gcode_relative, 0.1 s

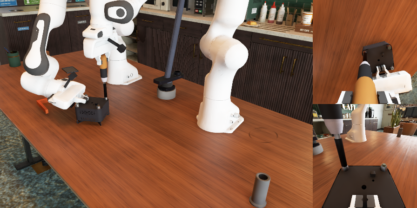R 451 -55 854, -59 77 -25, 79 61 0, 5. L 363 -21 1023, 1 -4 -100, 92 39 0, 34. Camera 975 980 1368, -61 -66 -43, -74 67 1

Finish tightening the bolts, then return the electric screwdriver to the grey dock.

T1 G91 G1 X0.0 Y0.0 Z0.0 A0.0 B0.0 C0.0 S7.7
T2 G91 G1 X0.9 Y0.3 Z6.5 A0.0 B0.0 C0.0 S27.7
